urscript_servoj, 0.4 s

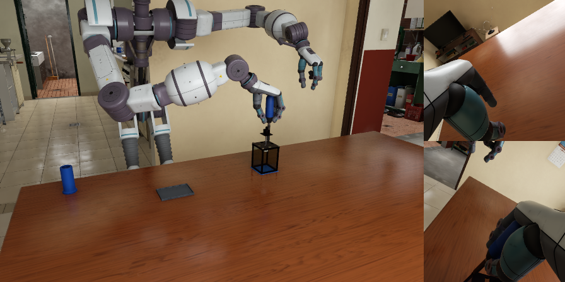R joints 73 0 -64 88 57 -64 -9, 600 369 201, 1 16 -99, 16 97 16, 16, tips 21 38 153, 33 75 154, 9 74 155. L joints 90 111 -81 118 75 -44 27, 476 647 295, 0 0 -100, -98 -18 0, 19, tips 21 -31 153, 23 -85 155, 8 -54 93. Torso joints 503. Base. Camera 1620 -302 522, -87 36 -33, 39 92 0
servoj([1.2708, -0.0041, -1.1121, 1.5286, 1.0017, -1.1103, -0.1592]) # right
rq_move(220) # right
set_thumb([0.021, 0.038, 0.153]) # right
set_index([0.033, 0.075, 0.154]) # right
set_middle([0.009, 0.074, 0.155]) # right
servoj([1.5709, 1.9315, -1.4109, 2.0646, 1.3157, -0.7667, 0.4681]) # left
rq_move(215) # left
set_thumb([0.021, -0.031, 0.153]) # left
set_index([0.023, -0.085, 0.155]) # left
set_middle([0.008, -0.054, 0.093]) # left
set_torso([0.503])
set_base([0.000, 0.000, 0.0000])

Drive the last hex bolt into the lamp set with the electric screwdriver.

servoj([1.2693, -0.0044, -1.1138, 1.5233, 1.0016, -1.1094, -0.1618]) # right
rq_move(251) # right
set_thumb([0.025, 0.058, 0.147]) # right
set_index([0.031, 0.060, 0.148]) # right
set_middle([0.009, 0.068, 0.152]) # right
servoj([1.5710, 1.9307, -1.4105, 2.0634, 1.3167, -0.7670, 0.4672]) # left
rq_move(216) # left
set_thumb([0.022, -0.030, 0.153]) # left
set_middle([0.008, -0.055, 0.092]) # left
